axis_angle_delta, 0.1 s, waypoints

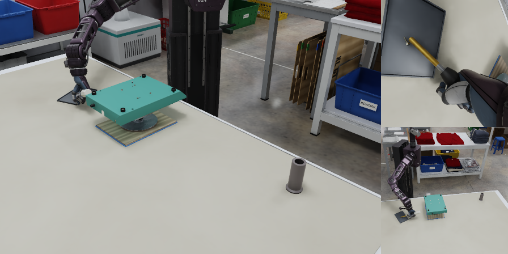R 293 -592 24, 44 -58 -69, -4 75 -66, 0, tips 29 53 86, 17 31 58, 5 30 58, -8 26 54, -18 26 52. Base. Camera 1664 -489 705, -83 22 -51, 25 97 1

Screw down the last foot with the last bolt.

position: 0.7 -0.6 0.4; rotation: 0.21 -0.06 -0.98 2.6; thumb: -0.1 0.3 -0.1; index: 0.0 0.8 -0.9; middle: 0.0 1.0 -0.9; ring: -0.1 1.1 -1.0; little: 0.0 0.8 -1.3
base: 0.0 0.0 0.0
